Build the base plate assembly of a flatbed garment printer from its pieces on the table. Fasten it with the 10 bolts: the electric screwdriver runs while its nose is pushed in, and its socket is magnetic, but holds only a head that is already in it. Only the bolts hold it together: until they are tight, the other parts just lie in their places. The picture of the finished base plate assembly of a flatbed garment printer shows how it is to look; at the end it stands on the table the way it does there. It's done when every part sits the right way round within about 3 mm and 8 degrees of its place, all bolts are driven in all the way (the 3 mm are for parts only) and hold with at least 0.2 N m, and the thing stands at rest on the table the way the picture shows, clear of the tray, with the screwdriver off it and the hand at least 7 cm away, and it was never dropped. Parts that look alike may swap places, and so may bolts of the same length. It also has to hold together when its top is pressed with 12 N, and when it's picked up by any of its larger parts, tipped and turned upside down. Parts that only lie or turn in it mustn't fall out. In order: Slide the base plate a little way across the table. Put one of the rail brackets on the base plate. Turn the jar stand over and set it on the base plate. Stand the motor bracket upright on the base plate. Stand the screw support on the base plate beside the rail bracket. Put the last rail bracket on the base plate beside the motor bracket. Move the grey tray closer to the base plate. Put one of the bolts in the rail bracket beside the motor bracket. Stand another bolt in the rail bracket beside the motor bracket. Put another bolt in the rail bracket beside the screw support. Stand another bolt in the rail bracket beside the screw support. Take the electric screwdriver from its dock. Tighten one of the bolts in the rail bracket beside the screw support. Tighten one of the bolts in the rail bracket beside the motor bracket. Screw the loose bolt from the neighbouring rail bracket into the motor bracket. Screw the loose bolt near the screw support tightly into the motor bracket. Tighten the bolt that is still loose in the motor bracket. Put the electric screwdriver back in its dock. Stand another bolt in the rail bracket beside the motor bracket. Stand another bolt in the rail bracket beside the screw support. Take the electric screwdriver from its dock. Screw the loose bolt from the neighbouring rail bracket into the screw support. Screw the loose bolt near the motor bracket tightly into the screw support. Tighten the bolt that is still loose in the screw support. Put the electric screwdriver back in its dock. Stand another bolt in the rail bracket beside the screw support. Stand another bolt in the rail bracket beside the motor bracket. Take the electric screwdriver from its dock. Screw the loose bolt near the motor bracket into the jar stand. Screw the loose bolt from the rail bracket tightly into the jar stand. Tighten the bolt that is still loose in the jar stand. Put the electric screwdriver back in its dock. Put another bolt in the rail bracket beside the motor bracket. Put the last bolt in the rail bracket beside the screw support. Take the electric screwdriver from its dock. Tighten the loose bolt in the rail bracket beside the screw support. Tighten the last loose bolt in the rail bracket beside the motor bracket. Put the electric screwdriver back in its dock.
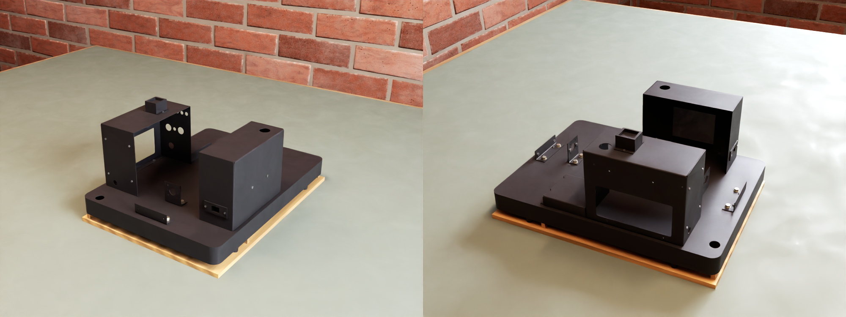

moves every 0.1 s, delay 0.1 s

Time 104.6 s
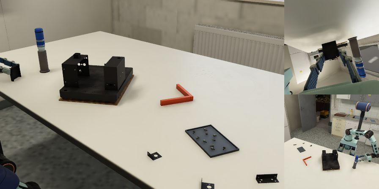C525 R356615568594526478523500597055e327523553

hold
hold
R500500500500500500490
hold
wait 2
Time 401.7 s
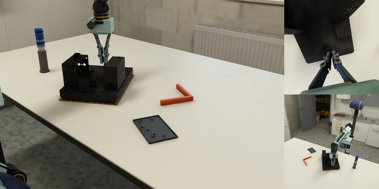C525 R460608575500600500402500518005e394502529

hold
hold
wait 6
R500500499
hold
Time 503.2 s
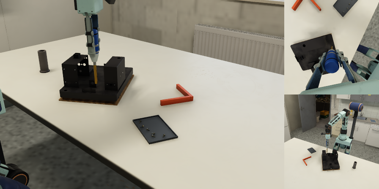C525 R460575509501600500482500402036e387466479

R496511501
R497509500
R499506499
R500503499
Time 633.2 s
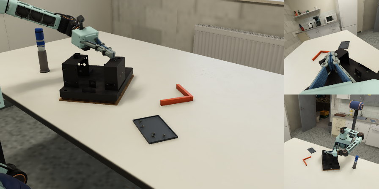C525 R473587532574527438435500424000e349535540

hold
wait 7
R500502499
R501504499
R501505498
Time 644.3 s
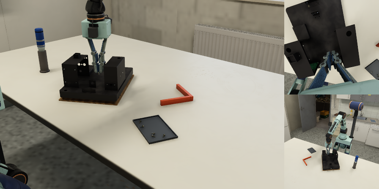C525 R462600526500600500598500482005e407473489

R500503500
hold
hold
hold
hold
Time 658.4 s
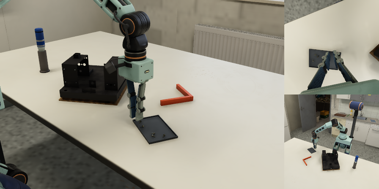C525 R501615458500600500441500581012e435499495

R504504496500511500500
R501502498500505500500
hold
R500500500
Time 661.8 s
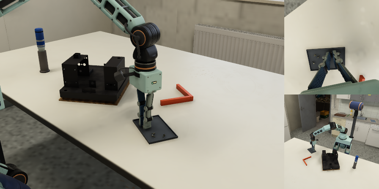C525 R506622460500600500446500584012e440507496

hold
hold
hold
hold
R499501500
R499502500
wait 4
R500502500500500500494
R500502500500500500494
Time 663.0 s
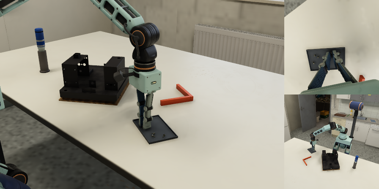C525 R506622460500600500446500584008e440507496

hold
R500499500
hold
R500502500
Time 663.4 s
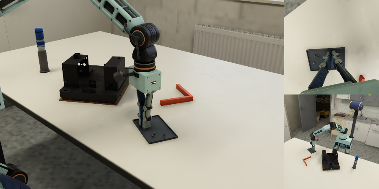C525 R506622460500600500446500584006e439507496

R500502500
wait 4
R500497500
R499493500
R498485502500499500500
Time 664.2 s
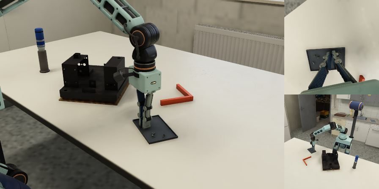C525 R506621460500600500446500584006e439506496

R497480505500496500500
R495476511500491500500
R493474517500486500500
R489475524500481500500
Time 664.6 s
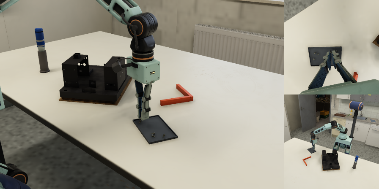C525 R504611465501600500436500577006e433499497

R487477530500477500500
R485477534500474501500
R483477535499473501500
R484477535500473500500
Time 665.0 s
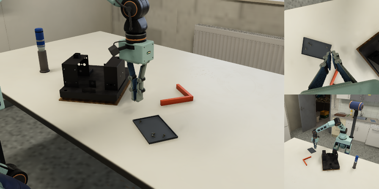C525 R498601477501600500415501552006e422489500

R485477535500472500500
R486477534500472501500
R485478535500472501500
R485480534500473501500e481489501
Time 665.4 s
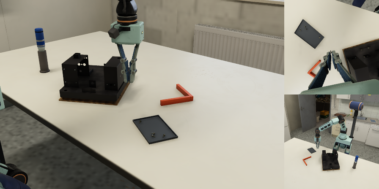C525 R491590494501600500400501507006e411481499

R484483536500472501500
R484488538500471500500
R484492539500471500500
R483495541501470501500
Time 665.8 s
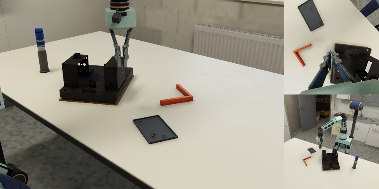C525 R484585508501600500405501469006e404477500

R483499541501470501500
R486501536500473500500
R488502530500478500500
R491502520501485501500
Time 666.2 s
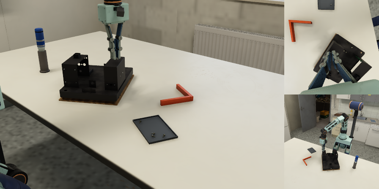C525 R477584525501600500426500432006e401477501

R494502512501491500500
R497501506
R499500503500499500500
hold
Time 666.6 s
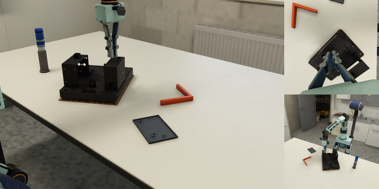C525 R475585530501600500435501424006e400477502

hold
hold
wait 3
R500501500
R500503500
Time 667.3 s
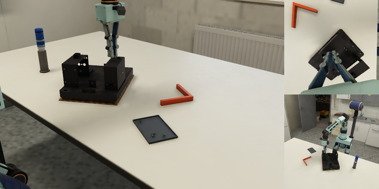C525 R475585530501600500435501424006e401477502

R499506500
R500508500
R500508500
R501506500
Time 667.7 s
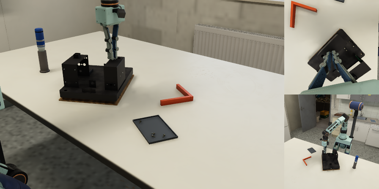C525 R475588530500600500435500424006e401478503

R501504500
hold
hold
hold
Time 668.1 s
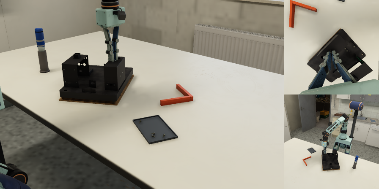C525 R475589530501600500435500424006e402479503

hold
R500501500500500500506
hold
hold
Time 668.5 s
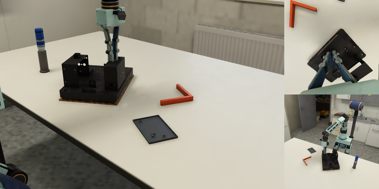C525 R475589530501600500435501424012e402479503

hold
hold
hold
hold
hold
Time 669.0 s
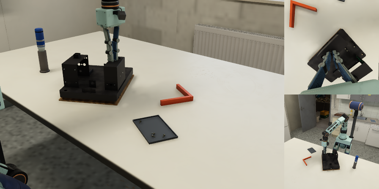C525 R475589530501600500435501424012e402479503

hold
R499500500
R499499500
R500496500499500499500
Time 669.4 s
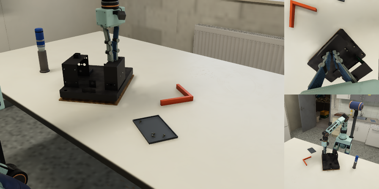C525 R475589530500600500435500424013e402479503

R500494500496500496500
R500493501493500493503
R499494501491500489500
R499496500488500486497
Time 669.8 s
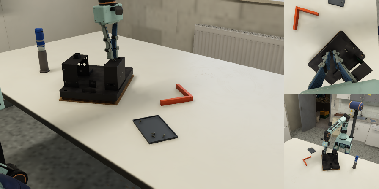C525 R475586530513599489435501424016e395478505

R498498501485500483500e463510526
R498500502484500481493
R498501502484500481500
R499501502484500481500
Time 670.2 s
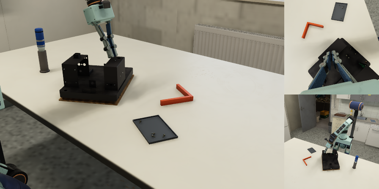C525 R474585531539586468435501424007e379484517

R498501502483500481500
R498501502483500481500
R498501502484500481503
R499502502484500481493
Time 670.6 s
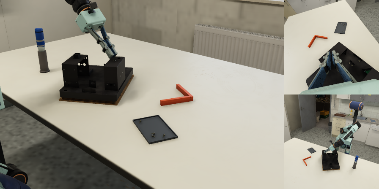C525 R474586532558565451435501424008e362502531

R499503501484500481500
R498503501485500483500
R499502501487500485500
R499502501490500489500
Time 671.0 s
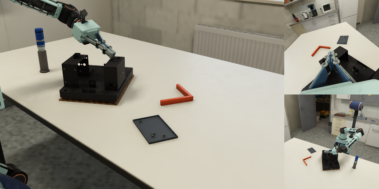C525 R473587532572534439435501424000e351526538

R500502500493500492500
R501501499496500496500
hold
hold
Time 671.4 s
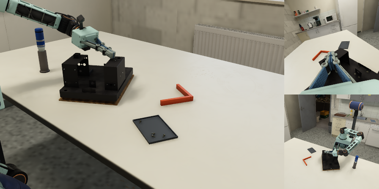C525 R473587532574527438435500424000e350533540

hold
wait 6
R500502500
R500504500
R501505499
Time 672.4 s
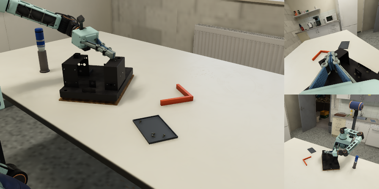C525 R473588532573527438435500424000e350534540

R502504498
R502503498
R502501498
hold
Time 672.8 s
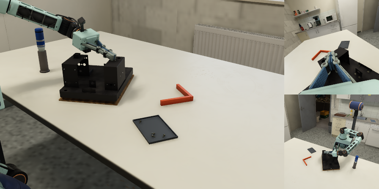C525 R474589531573527438435500424000e350535540

R501500499
hold
hold
hold
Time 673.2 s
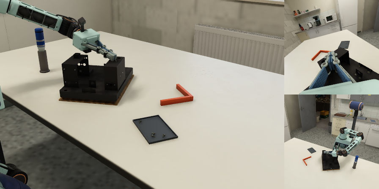C525 R474589531573527438435500424000e351535540

hold
hold
R500499501
R499498501
R499498501
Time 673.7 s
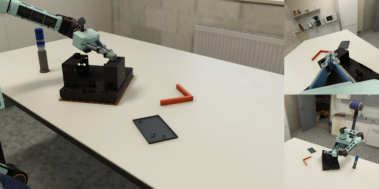C525 R474589531574527438435500424000e350534540

hold
R500500500500500499514
R500500500500500499513
hold
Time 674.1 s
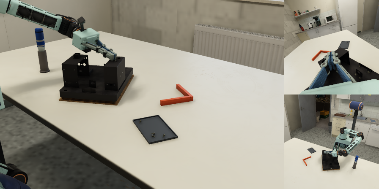C525 R474589532574526438435501424014e350535540

hold
hold
R501500499
R502500498
R503500498
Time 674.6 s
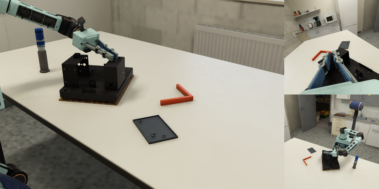C525 R474589531574526438435501424013e350535540

R502500498
hold
hold
hold
hold
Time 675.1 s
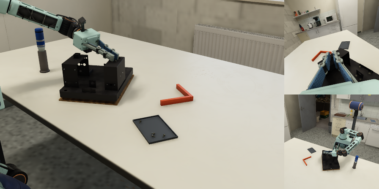C525 R475589531574526438435501424013e351535540

hold
R500501500
R500503500
R500503500
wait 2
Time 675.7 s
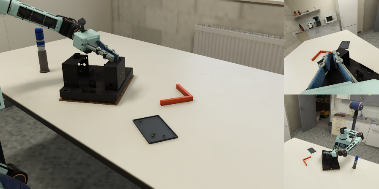C525 R475590531574526438435501424013e351535540

hold
hold
hold
R500500500500500500487
hold
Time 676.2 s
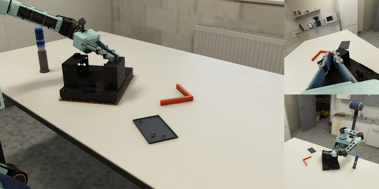C525 R475590531574526438435501424010e351535540

hold
hold
hold
hold
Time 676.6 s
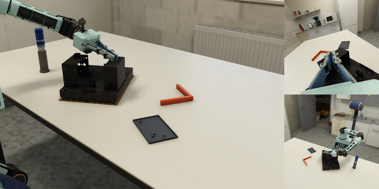C525 R475590531574526438435501424005e351535540

hold
hold
hold
hold
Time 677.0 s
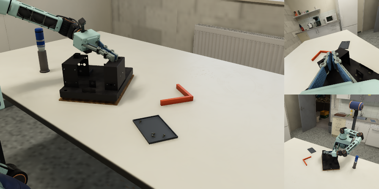C525 R475590531574526438435501424005e351535540

hold
hold
hold
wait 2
R501497500500500501500
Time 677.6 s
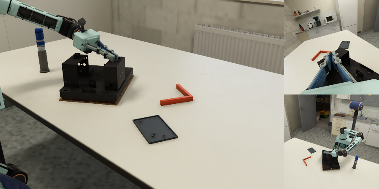C525 R475590531574526438435501424005e351535540

R501494502502501502500
R500492505504505504500
R499492509507509507500
R499493512511512511500
